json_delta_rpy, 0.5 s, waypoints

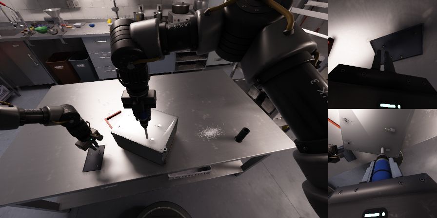R 449 80 1110, 0 0 -100, 0 -100 0, 37. L 472 403 800, 0 -1 -100, -92 40 0, 10. Base. Camera 131 0 1495, 68 0 -73, -1 -100 0

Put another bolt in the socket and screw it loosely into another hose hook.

{"right": {"position": {"x": -1.0, "y": 0.3, "z": -4.1}, "rotation": {"roll": 0.0, "pitch": -0.2, "yaw": 0.0}, "grip": 0.00}, "left": {"position": {"x": -0.7, "y": 0.1, "z": -0.1}}}
